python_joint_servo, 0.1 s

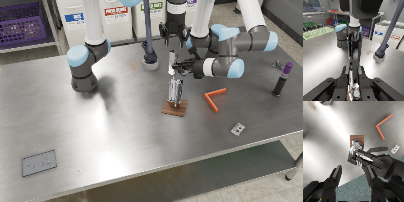R joints 39 3 79 82 90 -109, 371 6 403, 0 -1 -100, 53 85 -1, 52. L joints 13 16 91 49 42 -155, 391 25 288, -72 -60 -36, -64 77 0, 14. Camera 1279 -348 1043, -67 19 -72, 27 96 -1
right.servo_j([0.687, 0.053, 1.375, 1.426, 1.576, -1.895])
right.gripper.move(0.052)
left.servo_j([0.221, 0.280, 1.584, 0.859, 0.733, -2.700])
left.gripper.move(0.014)

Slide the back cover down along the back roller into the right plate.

right.servo_j([0.687, 0.053, 1.381, 1.431, 1.576, -1.895])
left.gripper.move(0.000)
